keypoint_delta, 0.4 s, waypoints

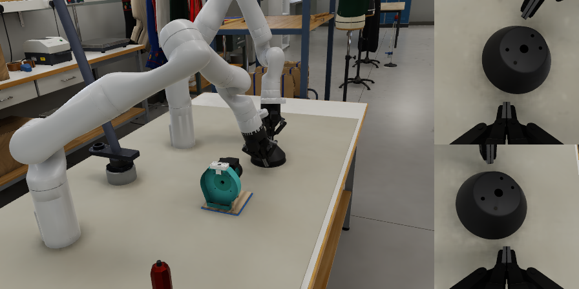R 132 561 1154, 33 93 19, 90 -24 -37, 0. L 171 561 1332, -5 97 -24, -100 -6 -2, 0. Camera 605, -2 39 92, 100 6 0

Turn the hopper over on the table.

R502513510496501503504499500 L499515490498499498498499498
